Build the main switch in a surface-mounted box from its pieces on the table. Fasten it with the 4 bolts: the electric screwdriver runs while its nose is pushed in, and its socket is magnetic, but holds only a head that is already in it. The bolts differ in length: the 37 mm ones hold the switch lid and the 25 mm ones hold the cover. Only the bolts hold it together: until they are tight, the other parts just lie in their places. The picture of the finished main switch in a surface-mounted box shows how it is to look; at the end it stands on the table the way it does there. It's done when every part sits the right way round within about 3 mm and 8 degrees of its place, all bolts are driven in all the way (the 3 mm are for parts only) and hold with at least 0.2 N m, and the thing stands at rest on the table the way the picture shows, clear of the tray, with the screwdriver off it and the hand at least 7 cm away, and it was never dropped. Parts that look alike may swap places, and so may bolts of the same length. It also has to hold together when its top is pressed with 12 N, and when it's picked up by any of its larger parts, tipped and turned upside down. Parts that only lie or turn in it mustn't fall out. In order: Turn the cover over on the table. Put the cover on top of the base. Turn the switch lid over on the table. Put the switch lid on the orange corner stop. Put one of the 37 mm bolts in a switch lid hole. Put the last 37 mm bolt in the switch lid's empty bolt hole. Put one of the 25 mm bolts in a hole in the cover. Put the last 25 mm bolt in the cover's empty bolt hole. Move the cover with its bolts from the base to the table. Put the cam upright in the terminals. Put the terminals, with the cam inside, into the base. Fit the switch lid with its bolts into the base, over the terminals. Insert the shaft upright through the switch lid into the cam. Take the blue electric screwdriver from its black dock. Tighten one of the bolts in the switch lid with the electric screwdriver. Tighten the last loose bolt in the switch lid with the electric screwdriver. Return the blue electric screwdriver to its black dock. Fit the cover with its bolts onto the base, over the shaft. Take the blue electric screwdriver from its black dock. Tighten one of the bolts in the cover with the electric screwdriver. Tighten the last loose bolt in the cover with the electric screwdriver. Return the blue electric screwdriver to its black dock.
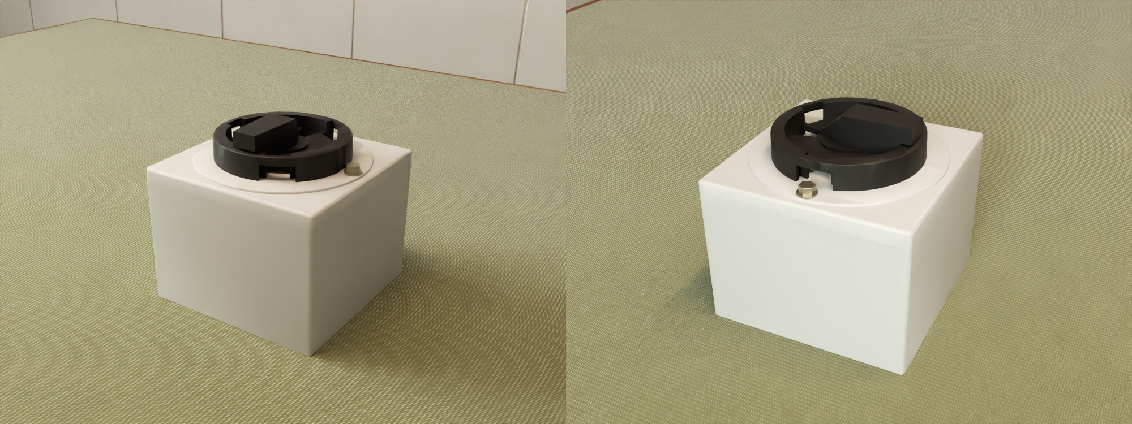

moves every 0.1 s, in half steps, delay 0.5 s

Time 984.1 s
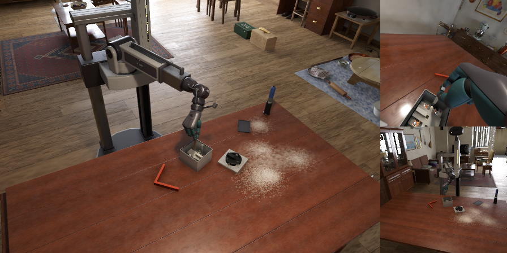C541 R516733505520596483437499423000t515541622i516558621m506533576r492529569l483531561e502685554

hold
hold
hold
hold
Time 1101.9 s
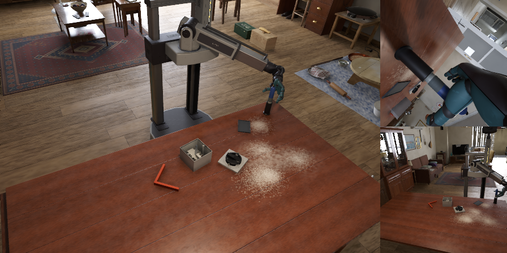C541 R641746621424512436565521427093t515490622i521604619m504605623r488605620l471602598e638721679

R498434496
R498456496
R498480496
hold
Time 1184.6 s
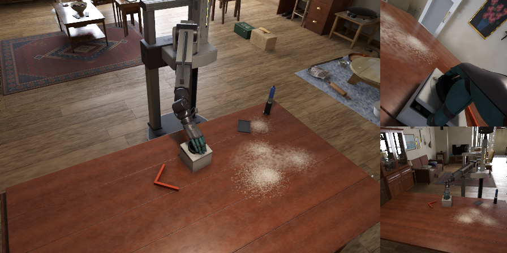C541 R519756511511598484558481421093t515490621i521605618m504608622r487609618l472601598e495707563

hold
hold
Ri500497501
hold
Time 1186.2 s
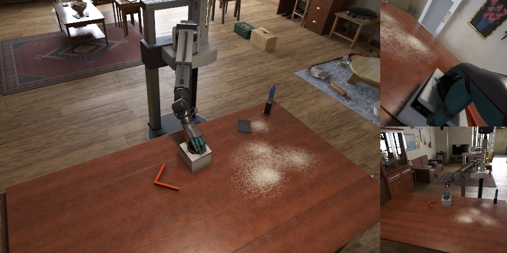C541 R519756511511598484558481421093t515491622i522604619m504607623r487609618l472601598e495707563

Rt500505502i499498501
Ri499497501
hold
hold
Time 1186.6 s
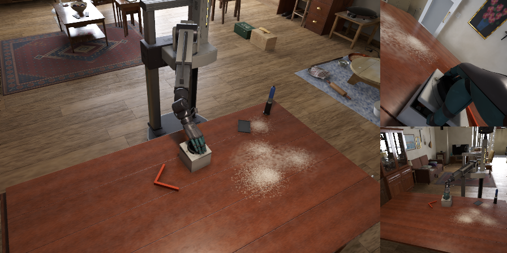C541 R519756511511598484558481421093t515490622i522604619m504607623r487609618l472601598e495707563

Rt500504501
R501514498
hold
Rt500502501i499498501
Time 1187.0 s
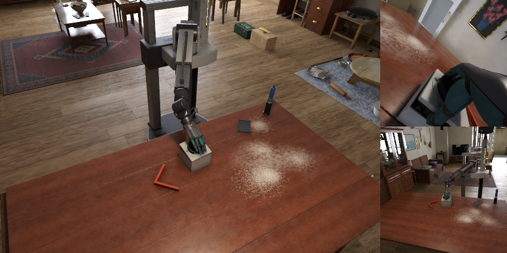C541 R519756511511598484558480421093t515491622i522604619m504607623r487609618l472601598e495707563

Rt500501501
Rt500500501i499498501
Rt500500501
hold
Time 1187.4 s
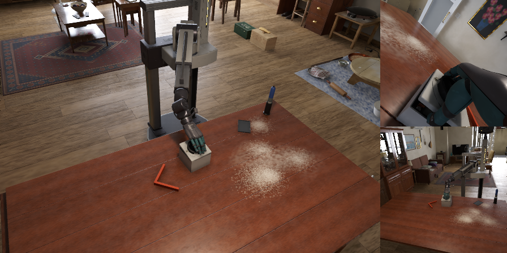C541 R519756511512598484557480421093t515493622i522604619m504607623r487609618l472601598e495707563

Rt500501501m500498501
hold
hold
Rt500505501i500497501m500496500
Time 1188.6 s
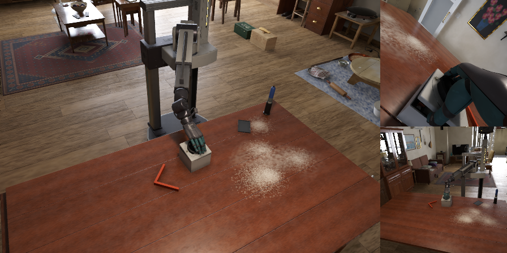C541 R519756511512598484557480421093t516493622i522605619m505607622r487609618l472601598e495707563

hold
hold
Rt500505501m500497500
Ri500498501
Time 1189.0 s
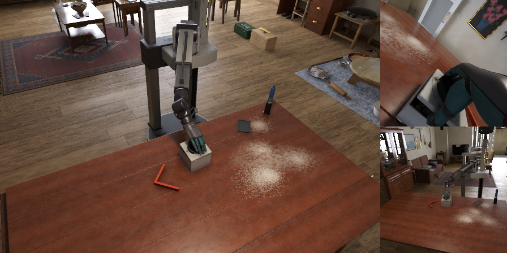C541 R519756511511598484558480421093t515490622i522604619m504607623r487609618l472601598e495707563

hold
hold
Rt500501501
Ri499498501
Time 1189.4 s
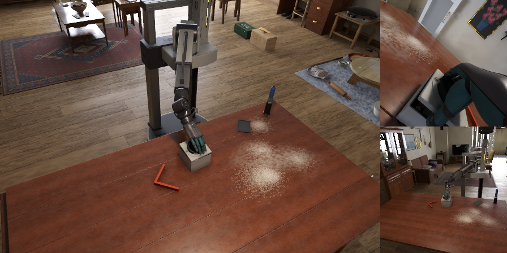C541 R519756511511598484558480421093t515489622i522604619m504607623r487609618l472601598e495707563

Rt500500501
hold
Ri500499500
Rt500501501m499498501
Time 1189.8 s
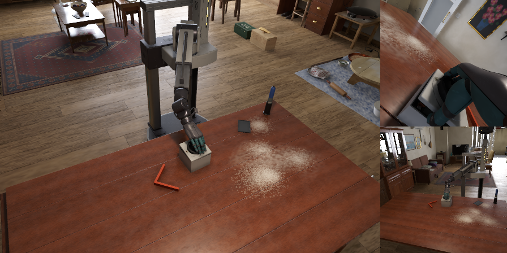C541 R519756511511598484558480421093t515492622i522604619m505607622r487609618l472601598e495707563

Rt500504501i500499500m499497501
Rt500505502
hold
Rt501503501
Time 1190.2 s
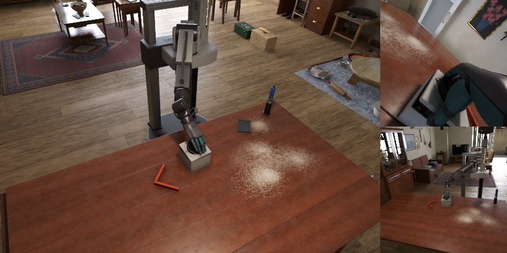C541 R519756511511598484558480421093t515490622i521603619m505607622r487609618l472601598e495707563

hold
hold
Rt500501501
Rt500500501
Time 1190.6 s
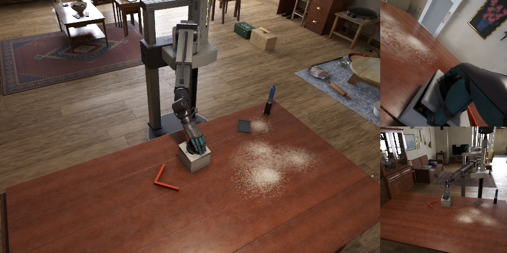C541 R519756511511598484558480421093t514492622i521602619m504607623r487610618l472601598e495707563

Ri500501500
Rt500500501m500499500
hold
hold
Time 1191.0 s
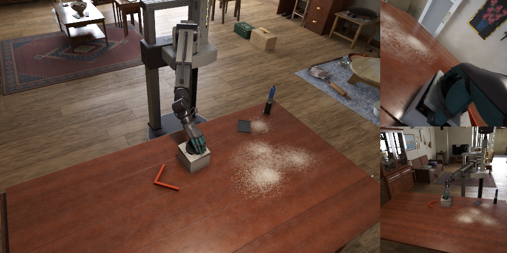C541 R519756511511598484558480421093t515493622i521602619m504606623r487610618l472601598e495707563

Rt500503501i500499500m500499500
Rt500505501
hold
hold
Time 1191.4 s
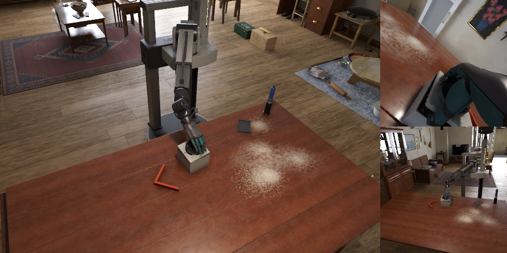C541 R519756511511598484558480421093t515490622i521603619m504605623r488609618l472601598e495707563

Rt501501501
hold
hold
Rt500500501i500501500
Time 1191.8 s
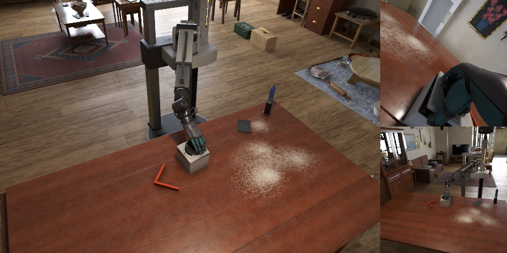C541 R519756511511598484558480421093t514492622i521602619m504605623r488610618l472601598e495707563

hold
hold
hold
hold
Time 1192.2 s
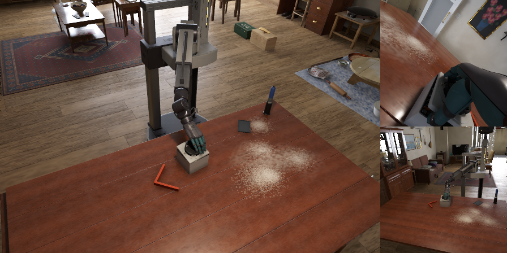C541 R519756511511598484558480421093t515492622i521602619m504604623r488609618l472601598e495707563

Rt501501500
hold
hold
hold
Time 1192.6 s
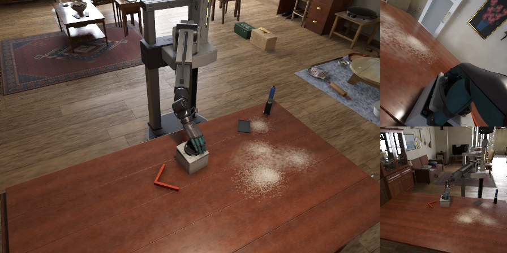C541 R519756511511598484558480421093t514490622i521603619m504604623r488609618l472601598e495707563

hold
hold
hold
hold
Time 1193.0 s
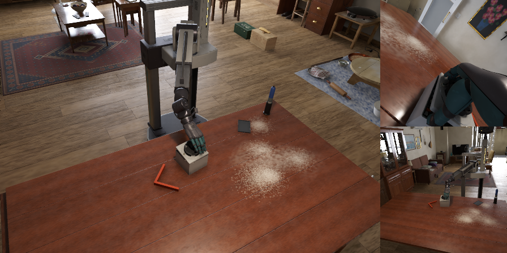C541 R519756511511598484558480421093t515491622i521603619m504604623r488609618l472601598e495707563

hold
hold
hold
Rt499499500i500501500m500501500
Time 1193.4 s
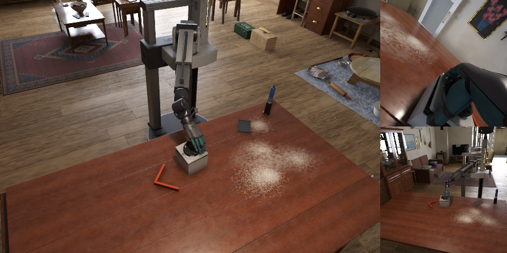C541 R519756511511598484558480421093t516490622i521603619m504605623r488608618l472601598e495707563

R501502498
hold
hold
hold
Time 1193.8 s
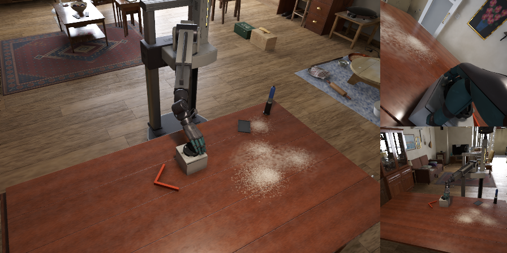C541 R519758511513598483558479421093t516491622i521603619m504604623r488607619l472601598e495709563

hold
hold
hold
hold
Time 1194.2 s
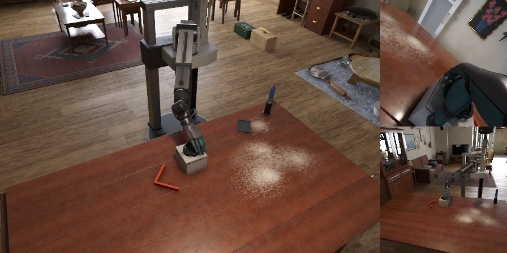C541 R519758511513598482557478421093t515489622i521604619m504605623r488606619l472601598e495709564

hold
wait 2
R500498500
R501500498
hold
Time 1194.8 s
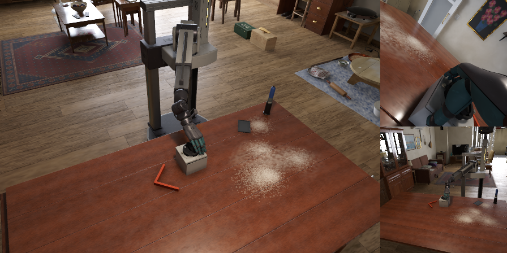C541 R519758511513598482557478421093t515489622i521604619m504605623r488606619l472601598e495709564

hold
hold
hold
hold
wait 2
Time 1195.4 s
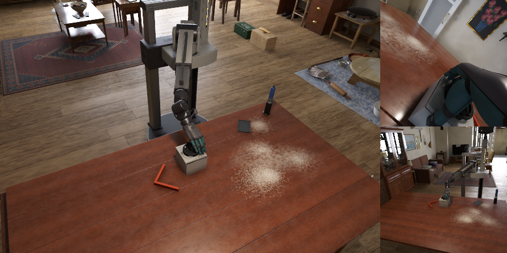C541 R519758511513598482557478421093t515489622i521604619m504605623r488606619l472601598e495709563

hold
hold
hold
hold
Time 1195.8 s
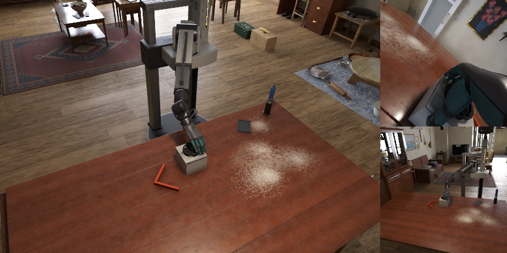C541 R519758511513598482557478421093t515489622i521604619m504605623r488606619l472601598e495709563

hold
hold
hold
hold
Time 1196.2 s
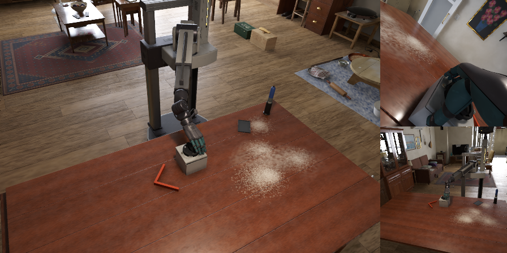C541 R519758511513598482557478421093t515489622i521604619m504605623r488606619l472601598e495709563

hold
hold
hold
hold
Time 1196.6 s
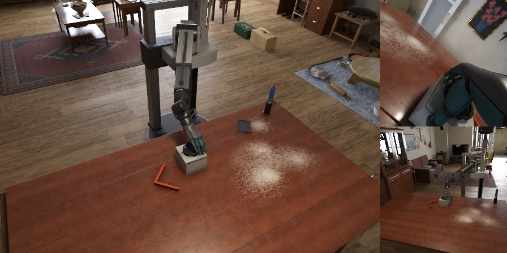C541 R519758511513598482557478421093t515489622i521604619m504605623r488606619l472601598e495709563

hold
hold
hold
hold
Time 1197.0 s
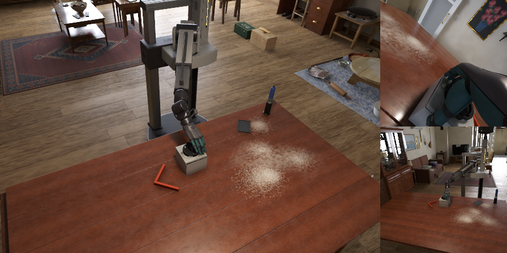C541 R519758511513598482557478421093t515489622i521604619m504605623r488606619l472601598e495709563

hold
hold
hold
hold
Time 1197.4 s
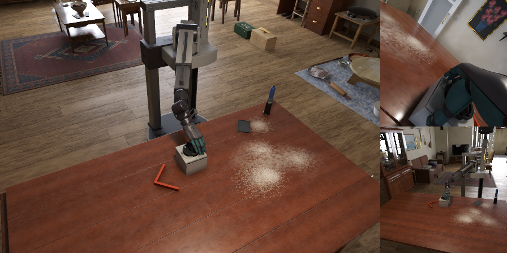C541 R519758511513598482557478421093t515489622i521604619m504605623r488606619l472601598e495709563

hold
hold
hold
hold
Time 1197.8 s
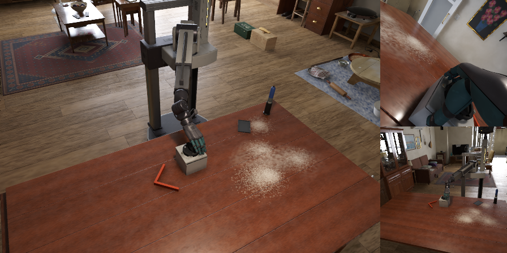C541 R519758511513598482557478421093t515489622i521604619m504605623r488606619l472601598e495709563

hold
hold
hold
hold
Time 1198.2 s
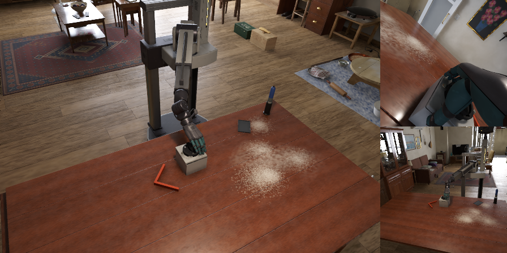C541 R519758511513598482557478421093t515489622i521604619m504605623r488606619l472601598e495709563

hold
hold
R500500500t500499499i500502499m500502499r500502499l500502499
hold
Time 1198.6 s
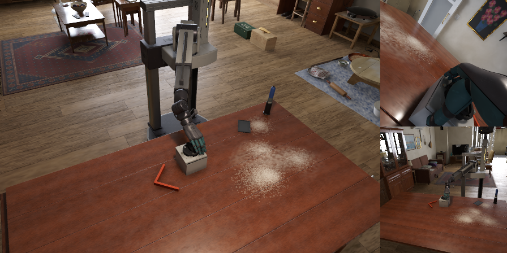C541 R519758511513598482557478421093t515489622i521604619m504605623r488606619l472601598e495709563

R499498502t500497498i500503498m500503498r500503498l500503498
R499496502t500495498i500507497m500504498r500505497l500504497
R499494502i500506497r500504498
R500490500t500497499
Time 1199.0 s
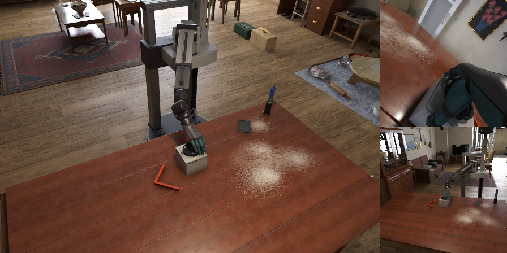C541 R519758511513598482557478421093t515489622i521604619m504605623r488606619l472601598e495709563

R499484502t500499499i500500499
R497476500i500498500
R496470499
R491466496
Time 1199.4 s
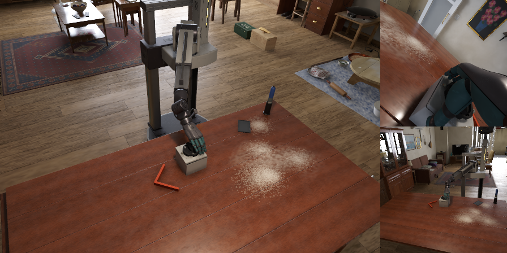C541 R519757511513598482557478421093t515485619i522610616m504610620r488611616l471606595e495708564

R487466493
R489472492
R492480494
hold
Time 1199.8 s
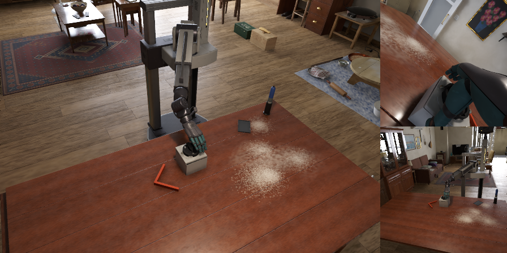C541 R518753512513598482557478421093t515484619i522610615m504610620r488612616l471607595e494704564

R500498497
hold
hold
hold
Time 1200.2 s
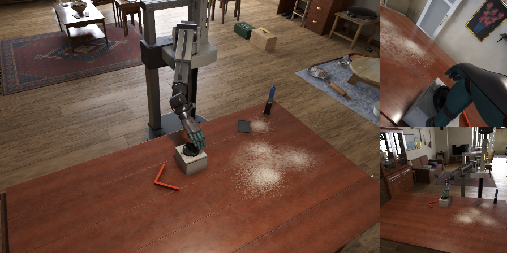C541 R516746510513598482557478421093t515484619i522609616m504611620r488612616l471607595e492699563

hold
hold
hold
hold
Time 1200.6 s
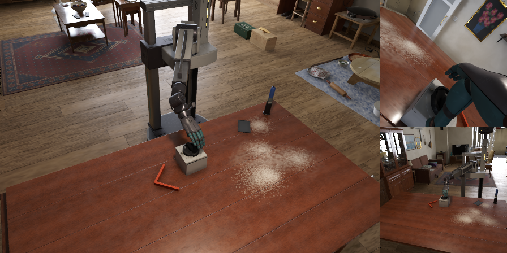C541 R516746510513598482557478421093t515484619i522609616m504611620r488612616l471607595e492699563

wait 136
R500500497
R494500491
R488500482
R479500470
R474500464
R474500461
R477500461
R479504465
R486508472
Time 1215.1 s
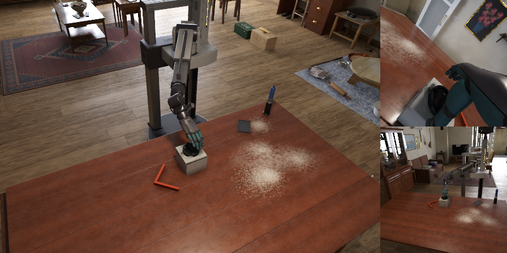C541 R513746507513598482557478421093t515484619i522609616m504611620r488612616l471607595e490699560

R495514484
R501514491
R504510498
hold
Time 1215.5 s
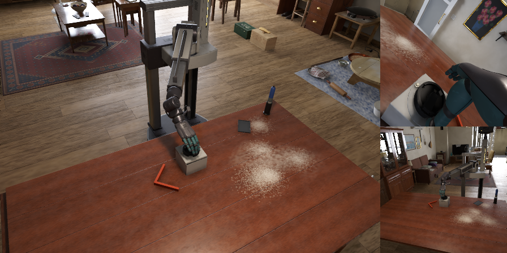C541 R508746499513598483557478421093t515484619i522609616m504611620r488612616l471607595e485699552

hold
hold
hold
hold
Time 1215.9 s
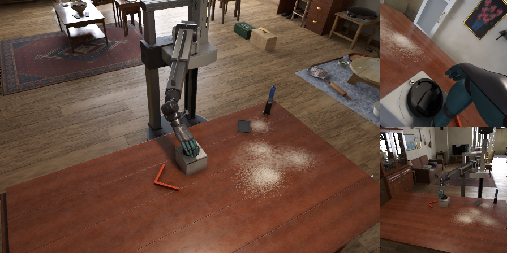C541 R507748497513598483557478421093t515484619i522609616m504611620r488612616l471607595e485701550

hold
R501502498
R501506498
R500508500
R500508500
R501506498
R505506496
R508504496
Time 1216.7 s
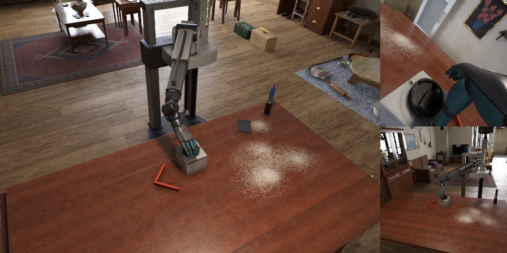C541 R508749497513598482557478421093t515484619i522609616m504611620r488612616l471607595e485702550

R509500494
R509500494
R509500494
R509500494
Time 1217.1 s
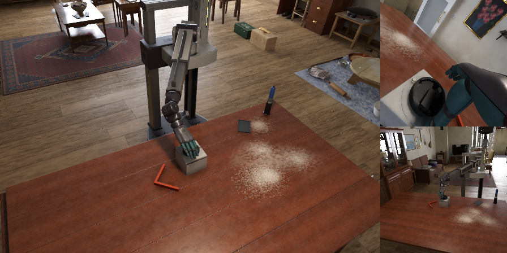C541 R508751496513598482557478421093t515484619i522609616m504611620r488612616l471607595e485703549

R509500494
R509502494
R510504493
R510506493
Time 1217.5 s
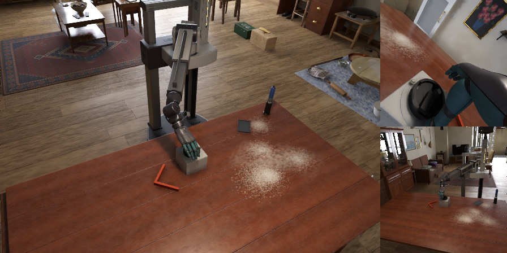C541 R510751496513598483557478421093t515483618i522609616m504611620r488612616l471607595e487703548

R507508493
R506510495
R502510497
R498510499
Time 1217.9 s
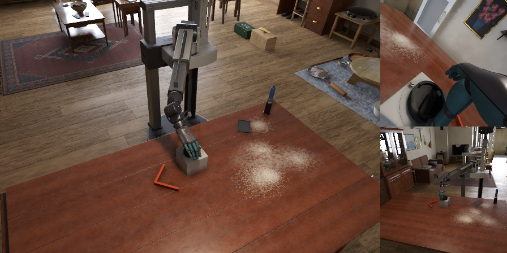C541 R511750495512598483558479421093t514483618i522609616m504611620r488612616l471607595e488702547

R497510500
hold
hold
hold
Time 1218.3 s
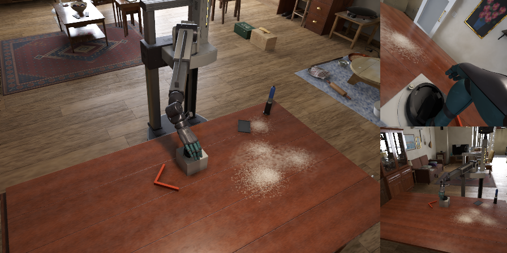C541 R512749494512598484557480421093t515484618i522609616m504611620r488612616l471607595e489702546

hold
hold
hold
hold
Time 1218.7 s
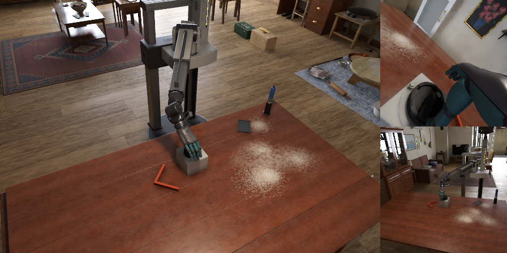C541 R512749494512598484557480421093t515484618i522609616m504611620r488612616l471607595e489702547

hold
hold
hold
hold
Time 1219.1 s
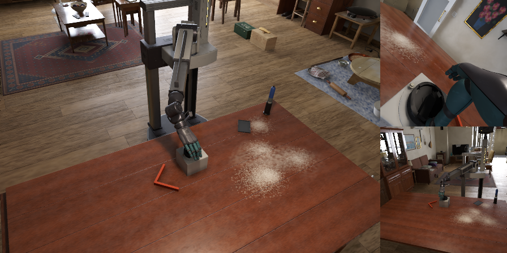C541 R512749494512598484557480421093t515484618i522609616m504611620r488612616l471607595e489702547

hold
hold
hold
hold
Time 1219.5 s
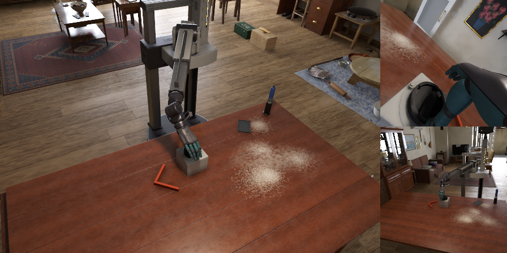C541 R512749494512598484557480421093t515484618i522609616m504611620r488612616l471607595e489702547

hold
hold
hold
hold
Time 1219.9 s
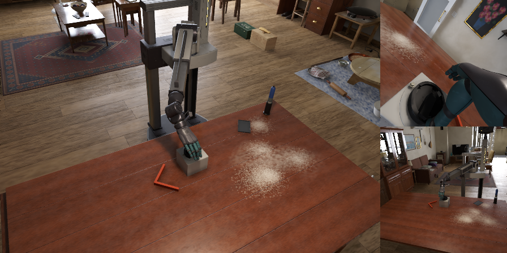C541 R512750494512598484557480421093t515484618i522609616m504611620r488612616l471607595e489702547

hold
hold
hold
hold
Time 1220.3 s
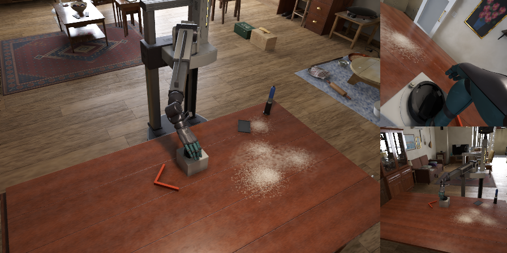C541 R512750494512598483557480421093t515484618i522609616m504611620r488612616l471607595e489702547

hold
hold
hold
hold
